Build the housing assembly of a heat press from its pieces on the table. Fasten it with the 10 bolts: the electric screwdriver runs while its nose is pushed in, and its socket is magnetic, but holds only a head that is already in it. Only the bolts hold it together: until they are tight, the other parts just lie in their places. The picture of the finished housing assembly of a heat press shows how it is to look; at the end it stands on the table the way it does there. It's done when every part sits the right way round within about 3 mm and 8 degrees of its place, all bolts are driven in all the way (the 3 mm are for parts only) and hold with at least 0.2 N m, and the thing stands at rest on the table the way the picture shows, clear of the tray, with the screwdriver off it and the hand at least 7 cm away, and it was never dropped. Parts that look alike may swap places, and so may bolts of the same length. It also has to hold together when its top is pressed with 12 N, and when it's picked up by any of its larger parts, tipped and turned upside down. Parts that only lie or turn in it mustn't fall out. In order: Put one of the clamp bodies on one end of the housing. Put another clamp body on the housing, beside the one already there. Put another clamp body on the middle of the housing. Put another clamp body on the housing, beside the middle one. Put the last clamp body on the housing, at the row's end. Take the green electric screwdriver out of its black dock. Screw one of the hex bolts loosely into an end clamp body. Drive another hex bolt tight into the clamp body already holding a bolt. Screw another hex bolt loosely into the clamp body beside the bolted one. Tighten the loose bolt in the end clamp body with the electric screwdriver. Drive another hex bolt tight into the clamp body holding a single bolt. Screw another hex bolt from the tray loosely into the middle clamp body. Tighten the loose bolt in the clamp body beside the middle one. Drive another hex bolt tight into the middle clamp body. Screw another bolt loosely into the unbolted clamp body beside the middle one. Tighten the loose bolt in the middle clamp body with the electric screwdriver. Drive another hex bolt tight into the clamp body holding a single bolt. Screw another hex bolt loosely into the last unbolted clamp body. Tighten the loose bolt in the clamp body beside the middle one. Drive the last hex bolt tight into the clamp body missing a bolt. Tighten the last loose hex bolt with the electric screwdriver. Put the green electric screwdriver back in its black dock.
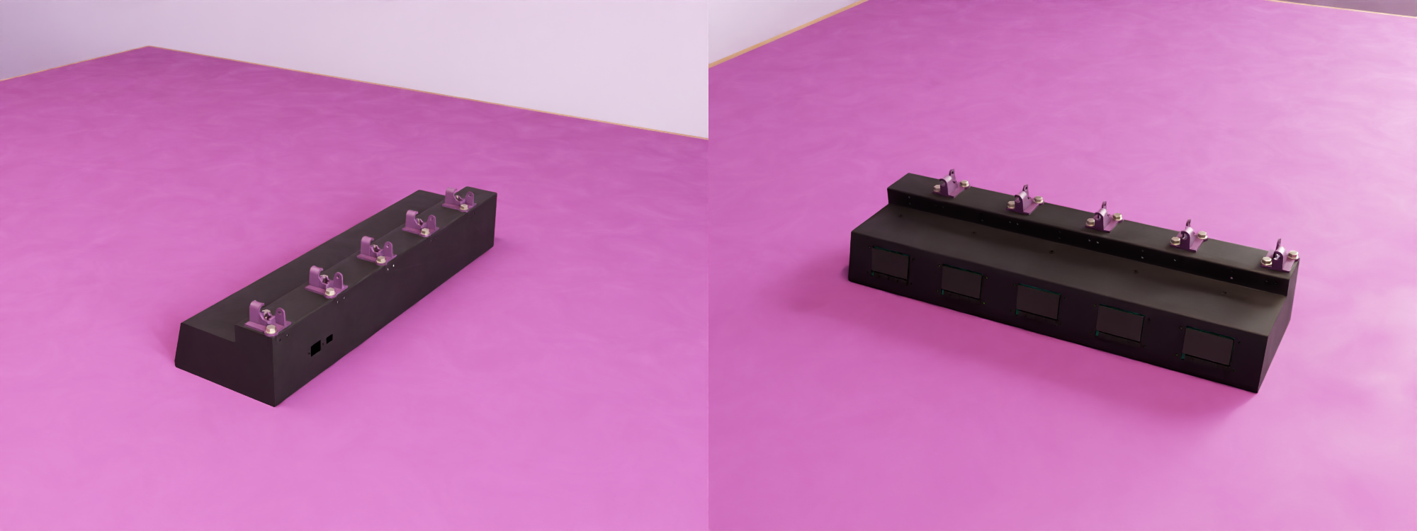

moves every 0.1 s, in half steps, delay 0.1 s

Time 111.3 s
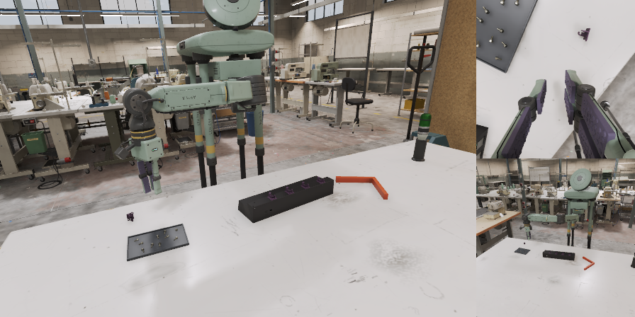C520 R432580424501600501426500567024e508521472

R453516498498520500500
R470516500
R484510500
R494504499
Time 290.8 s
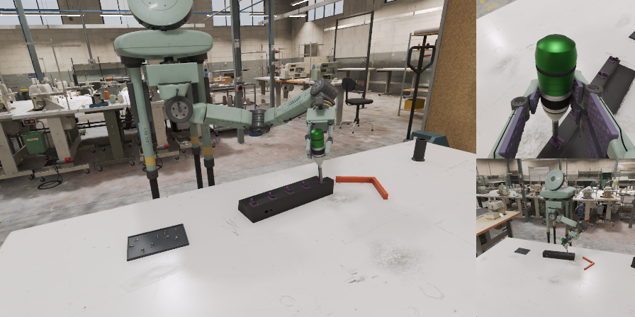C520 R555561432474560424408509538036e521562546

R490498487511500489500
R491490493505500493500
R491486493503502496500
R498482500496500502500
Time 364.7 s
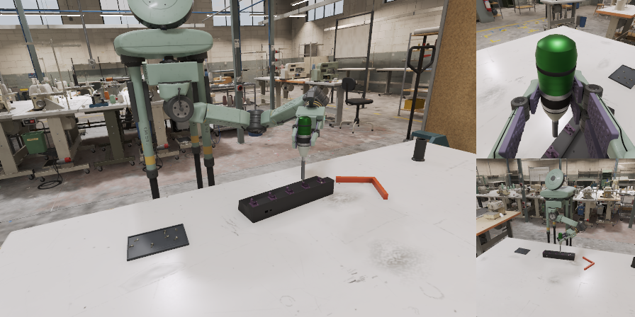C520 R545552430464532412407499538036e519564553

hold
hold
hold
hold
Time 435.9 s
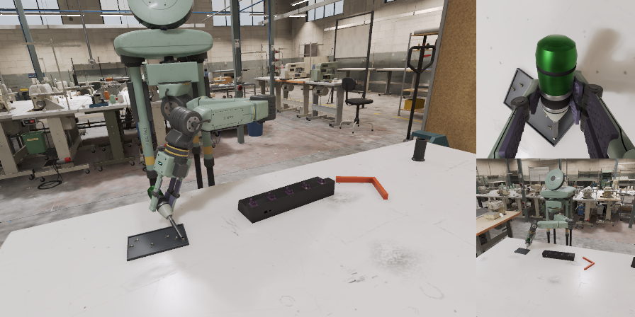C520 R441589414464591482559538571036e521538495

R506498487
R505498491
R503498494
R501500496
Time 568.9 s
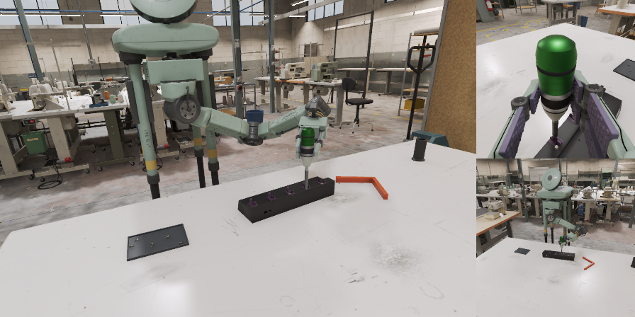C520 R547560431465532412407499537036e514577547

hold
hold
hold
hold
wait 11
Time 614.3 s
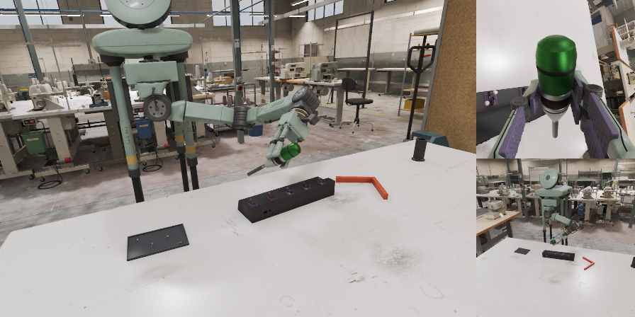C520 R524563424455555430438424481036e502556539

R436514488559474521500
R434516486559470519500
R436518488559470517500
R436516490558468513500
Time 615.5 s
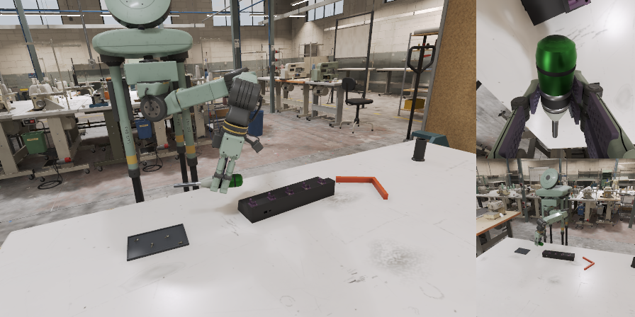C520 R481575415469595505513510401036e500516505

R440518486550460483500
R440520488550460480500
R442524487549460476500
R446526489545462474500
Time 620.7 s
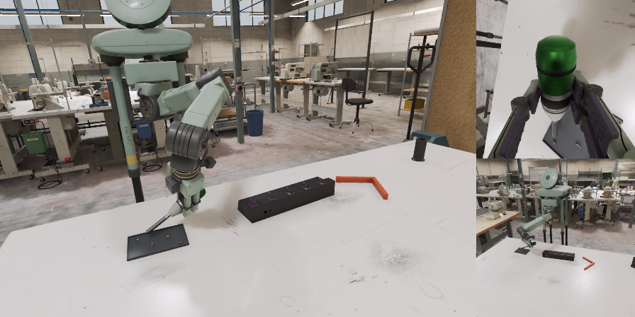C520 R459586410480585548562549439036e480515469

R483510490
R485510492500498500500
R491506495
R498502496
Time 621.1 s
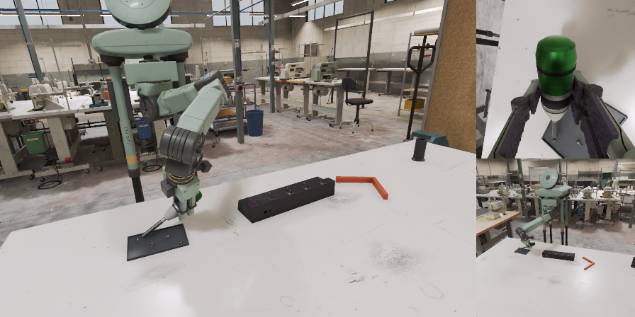C520 R456588409480585548562549439036e479517467

hold
R500498500
hold
hold
hold
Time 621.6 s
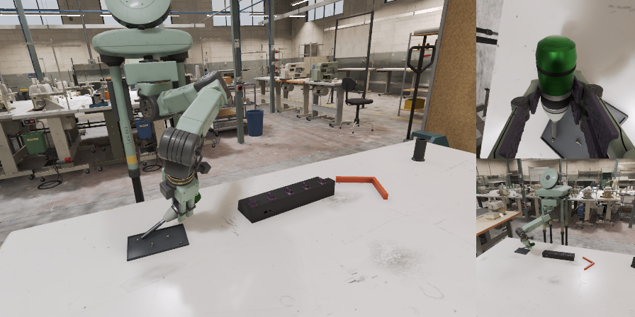C520 R456589409479585548563549439036e479517467

R500500500
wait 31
R496500501
R492500499
R490500497
R490500497
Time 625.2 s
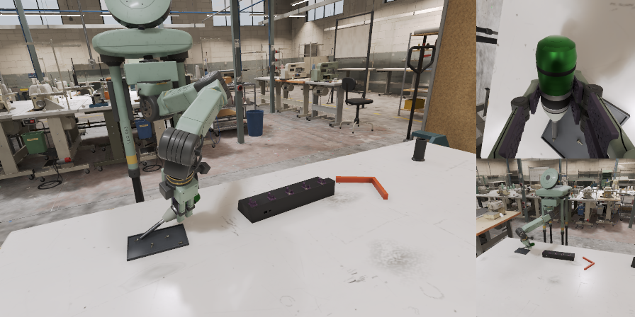C520 R455589409479585548562549439036e479517467

R492498497
hold
R498500498
R499500496
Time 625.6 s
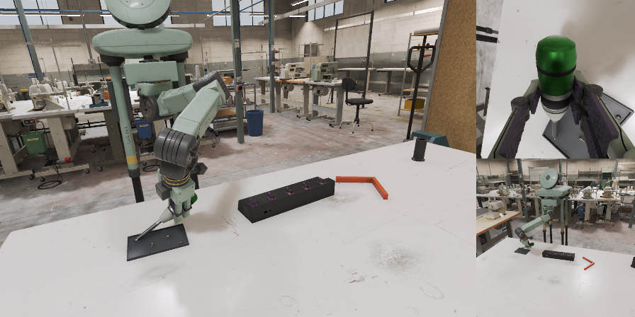C520 R453589408479585548563549439036e478517466

R498500496
hold
R496500501
R496498501
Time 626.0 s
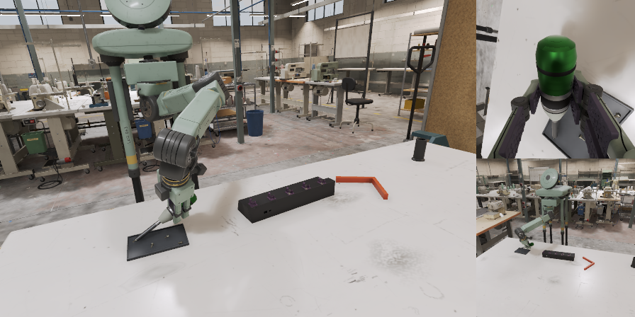C520 R453589407479585548562549439036e478518466

R494498497
R491498495
R489500495
R491500495
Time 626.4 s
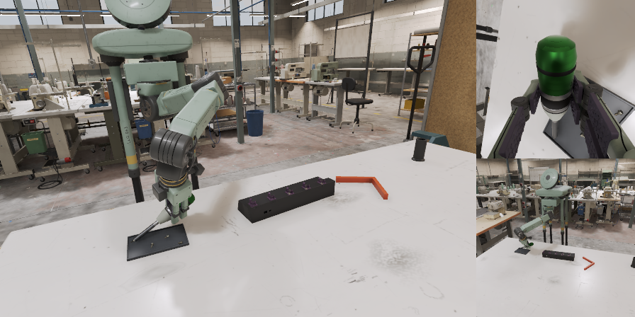C520 R451589407479585548562549439036e477518465

R494500497
R496498499
R496498499
R496500497
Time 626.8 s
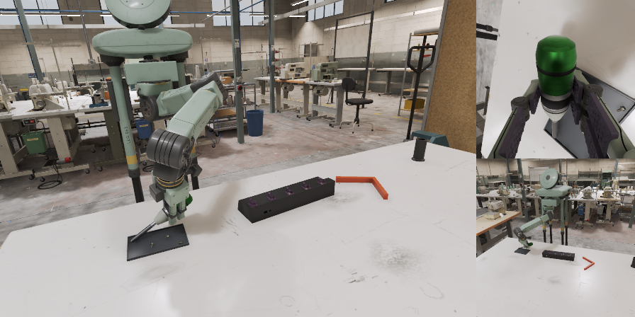C520 R450589406479585548563549439036e477518464

hold
hold
R498500498500500498500
R500498500
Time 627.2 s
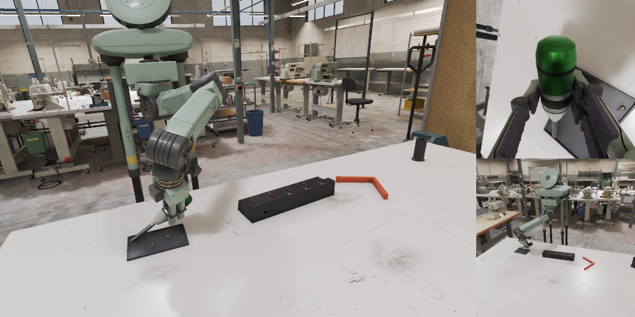C520 R450589406479585548563549439036e476518464

R502496504502500500500
R509494505
R515494508504498501500
R515496510
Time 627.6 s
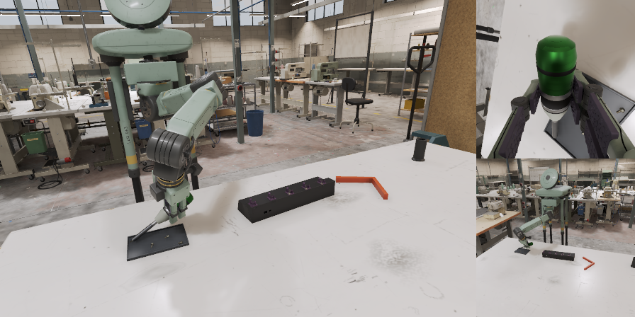C520 R451589407479585549563550440036e476518464

R513500508502498502500
R506498503
hold
hold
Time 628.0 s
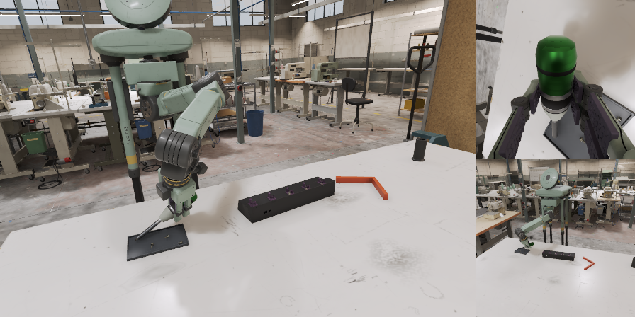C520 R453588408478584550563551442036e478518465

hold
hold
hold
hold
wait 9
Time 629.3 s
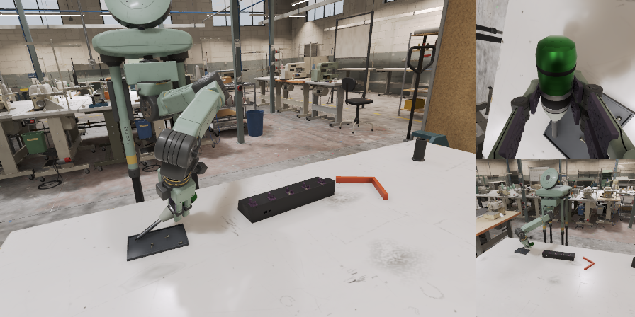C520 R453588408478584550563551442036e477518465

hold
hold
hold
hold
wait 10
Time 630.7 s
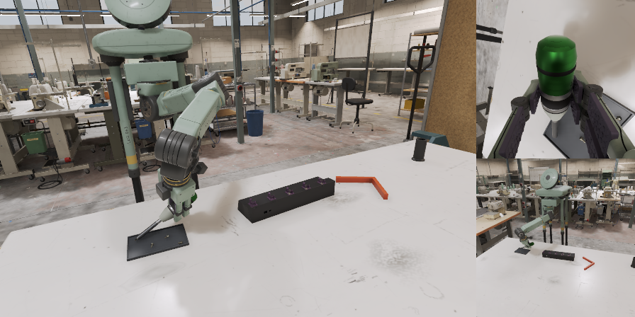C520 R453588408478584550563551442036e477518465

hold
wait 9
R502494500
R512482500492504501500
R522470501482508502500
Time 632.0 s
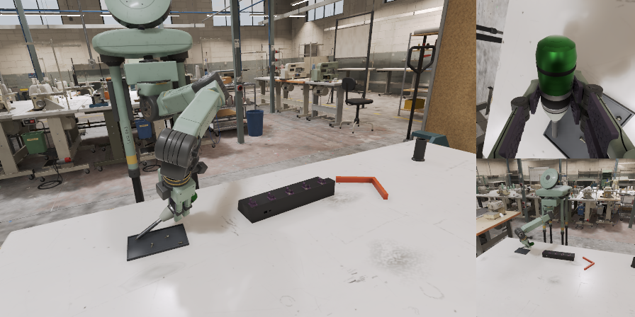C520 R453588408478584549563551441036e477518465

R529466502469516506500
R533468502455524508500
R538470501448528505500
R539472503448530505500
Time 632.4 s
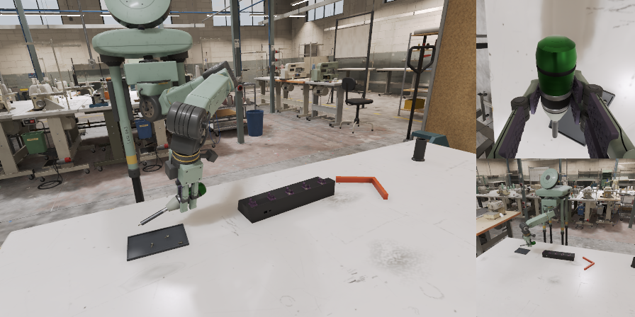C520 R460581408481594527551533421036e485510477

R541474503450534502500
R545472502450538500500
R545470502451540498500
R547470504451542494500
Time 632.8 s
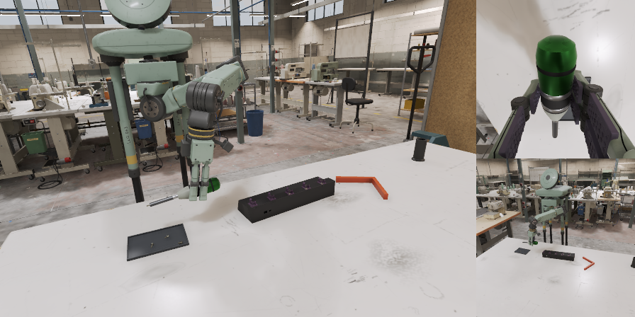C520 R469576409483598494526499404036e495506498

R549468504451544492500e532532595
R551466504452546490500
R551468504452546486500
R549470504452546484500
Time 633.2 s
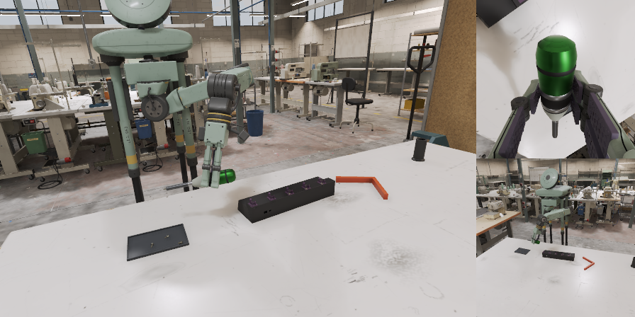C520 R480569410483592464491463408036e501512519

R549470504455548480500
R551470506455550476500
R551472506454548474500
R549474506454546472500
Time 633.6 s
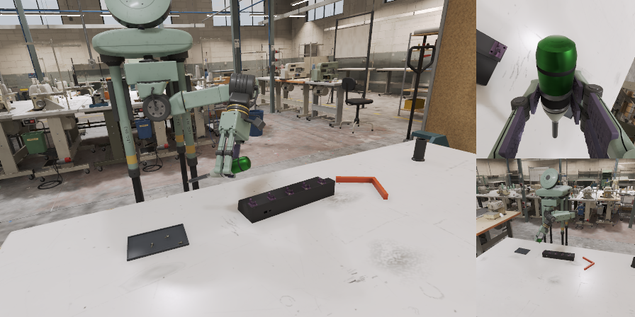C520 R491563411479578441453439436036e504526535

R549474508454546468500
R547476508453544464500
R547476508453544460500
R545476506454542457500
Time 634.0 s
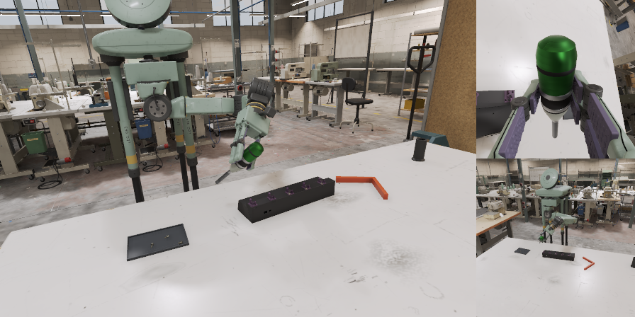C520 R502557412474560425422441480036e504544543

R543478507454540457500
R541480507454538453500
R537482507453534451500
R533486508456530453500
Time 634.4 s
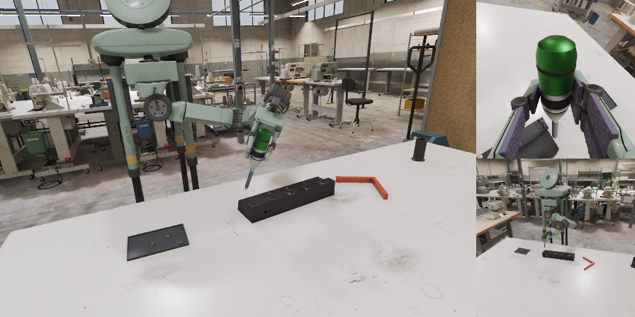C520 R512553414468542415407472521036e501560544

R531494508469520466500
R525498507481512480500
R512498502491504491500
hold
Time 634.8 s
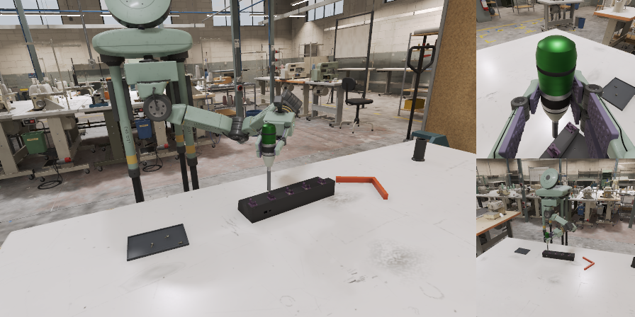C520 R518552415464532412407498537036e498569541

R500498500500500500500
hold
hold
hold
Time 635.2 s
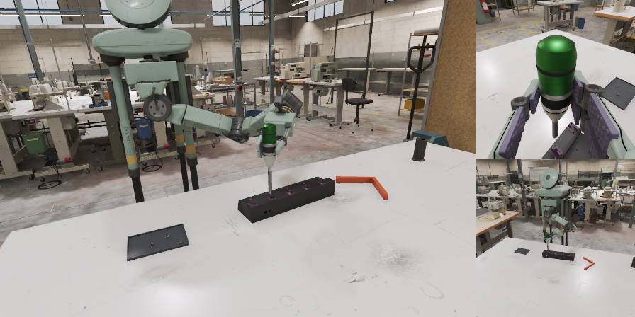C520 R518552415464532412407499537036e498569540

hold
hold
hold
hold
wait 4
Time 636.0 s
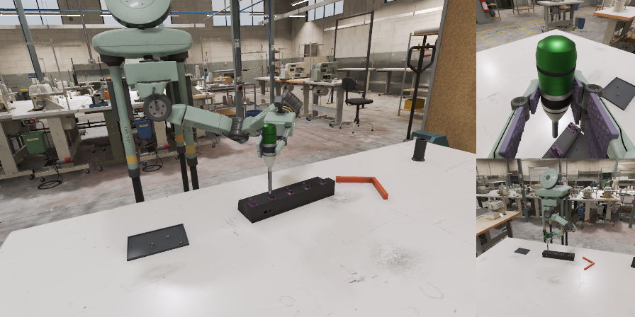C520 R518552415464532412407499537036e498569540

hold
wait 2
R499502504
R499506508
R501506508
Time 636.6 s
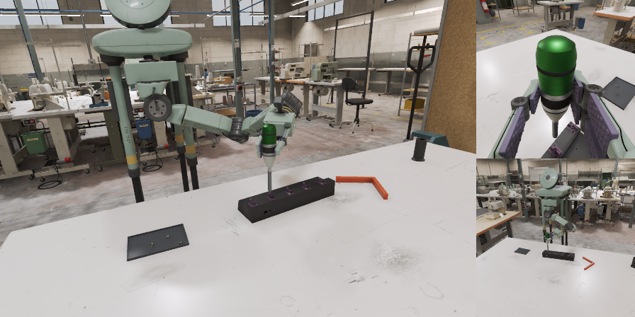C520 R518552416464532412407499537036e498569541

R503506506
R503508506
R501510504
R498510502
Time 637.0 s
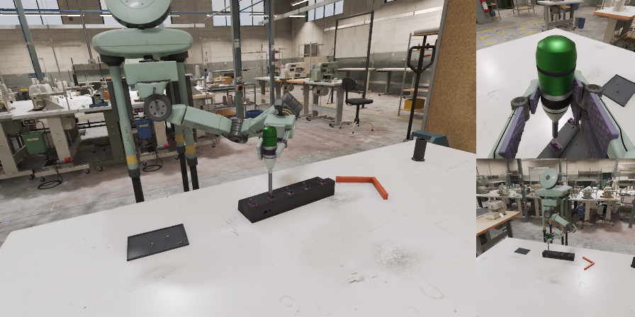C520 R519554417464532412407499537036e497571542

R498510502
R500508502
R502506500
R502504500
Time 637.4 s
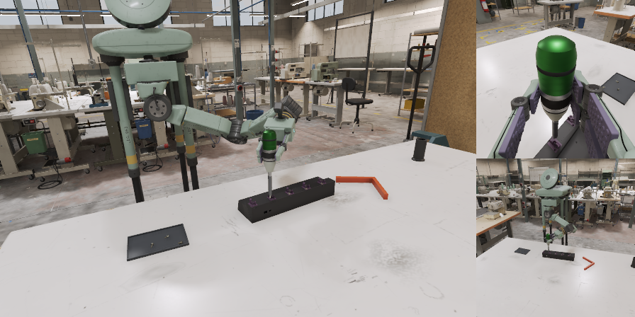C520 R518557417464532412407499537036e497572542

R500502500
R498502502
hold
R500502500
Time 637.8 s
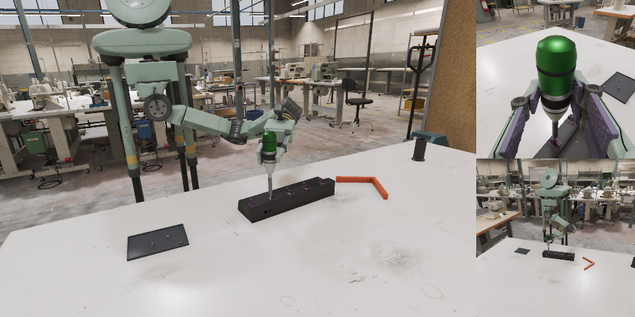C520 R518558417464532412407499537036e496573542

hold
R500502500
hold
R500498500
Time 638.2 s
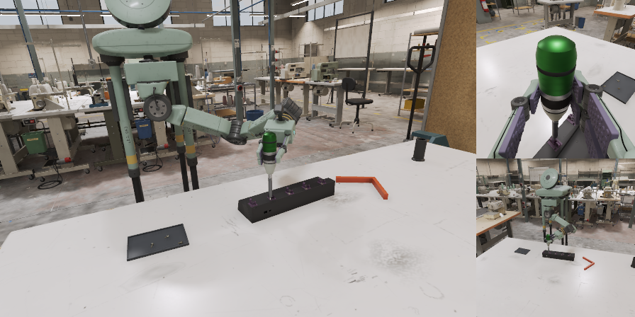C520 R518558417464532412407499537036e496573542

hold
hold
hold
hold
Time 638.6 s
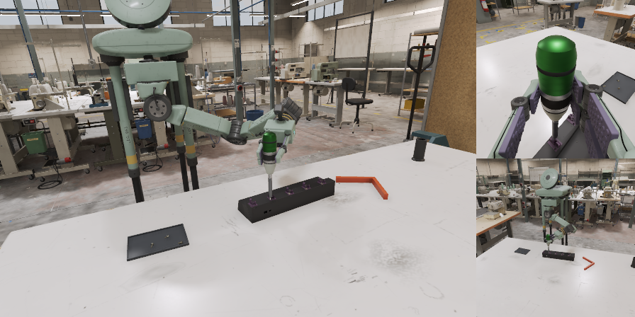C520 R518558417464532412407499537036e496573542

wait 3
R500500500
R502500500
hold
hold
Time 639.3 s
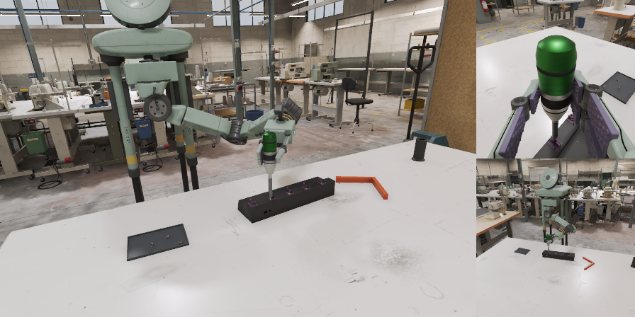C520 R518558417464532412407499537036e496573542

R500500502
hold
hold
R498500502
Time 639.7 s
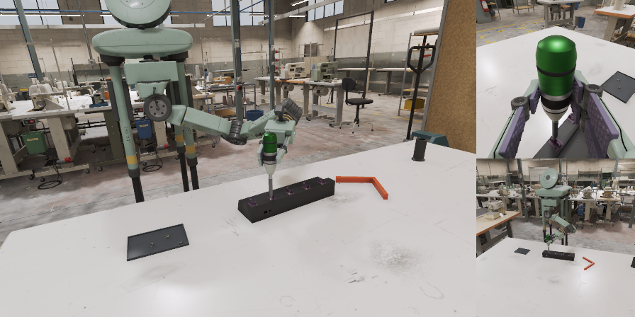C520 R519558417464532412407499537036e496573542

hold
R498502500
R498502498
R499500496
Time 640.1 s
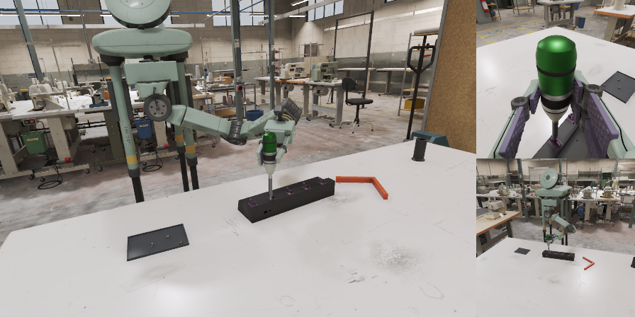C520 R518558417464532412407499537036e496574543

hold
R502500498
hold
R502498500
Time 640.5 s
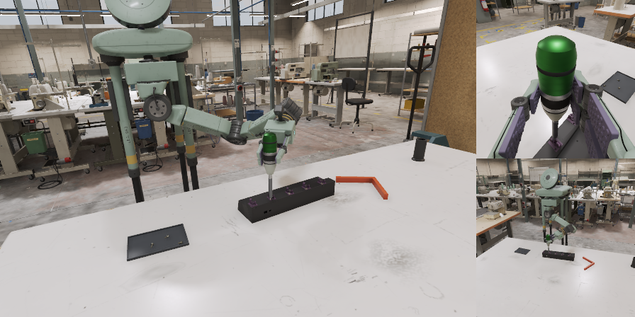C520 R518558417464532412407499537036e496573542

R502498502
R501498504
R499498504
R496498502
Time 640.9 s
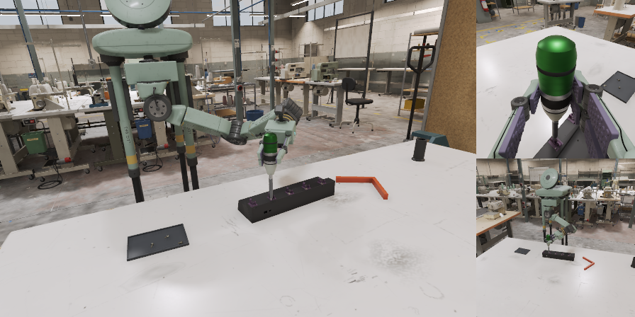C520 R519558417464532412407499537036e496573542

R496500501
R498500498
R499500496
hold
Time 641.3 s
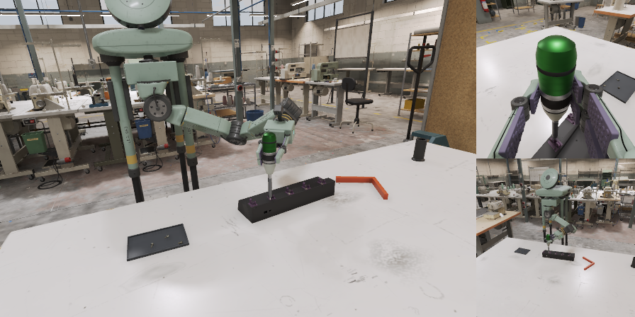C520 R518558417464532412407499537036e496574543

R502500498
R504498499
R504500499
hold
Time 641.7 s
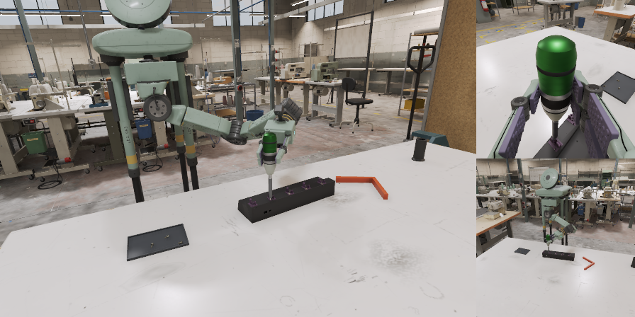C520 R519558417464532412407499537036e496573542

R500496500
R500496500
hold
hold
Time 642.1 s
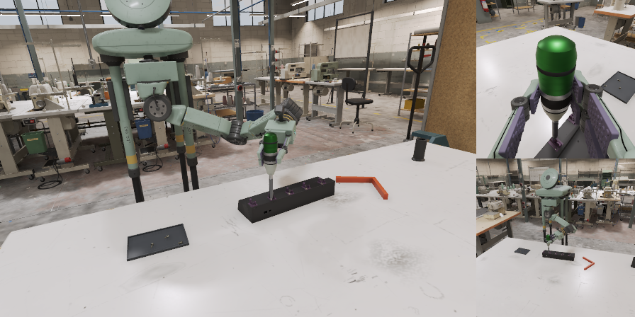C520 R519558417464532412407499537036e496573542

hold
hold
Re494518487
hold
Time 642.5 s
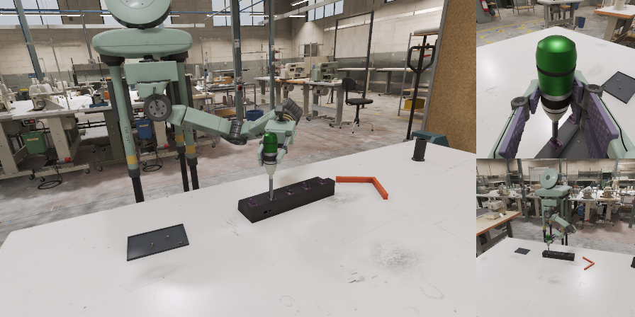C520 R519558417464532412407499537036e496573542

R500500498
hold
R500500500
R498500500
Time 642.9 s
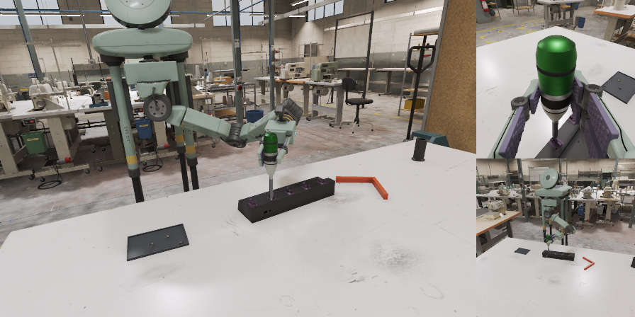C520 R519558416464532412407499537036e496575540

R498500502
R501500504
hold
R502500502
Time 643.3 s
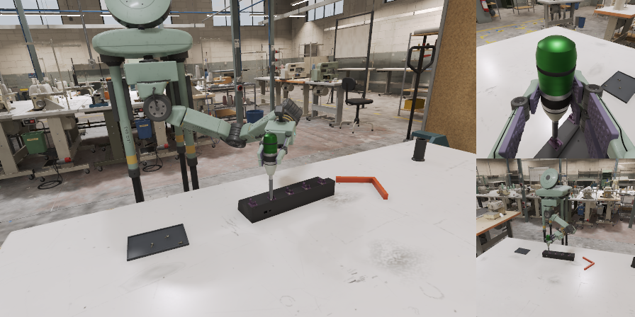C520 R519559417464532412407499537036e495576540

R502502500
R502502498
hold
R500500498
